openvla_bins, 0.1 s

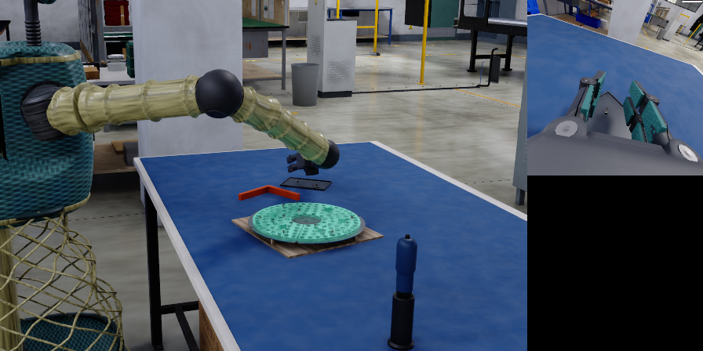R 113 -39 2240, -29 10 95, 95 -7 29, 42. Base. Camera 646, 0 -96 -27

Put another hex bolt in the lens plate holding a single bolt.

128 131 128 133 128 129 96 128 128 128
